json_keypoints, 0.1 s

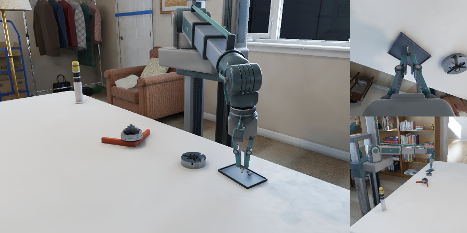R 490 609 52, -10 1 -100, 49 -87 -6, 7. Base. Camera 1104 983 405, -66 -68 -31, -72 69 0
{"arm": {"points": [501.4, 607.1, 171.7, 482.9, 620.5, 53.2, 496.3, 596.7, 51.5]}, "base": [0.0, 0.0, 0.000]}

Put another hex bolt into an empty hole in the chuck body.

{"arm": {"points": [519.9, 582.5, 179.0, 490.4, 599.1, 63.1, 498.8, 575.9, 60.4]}}
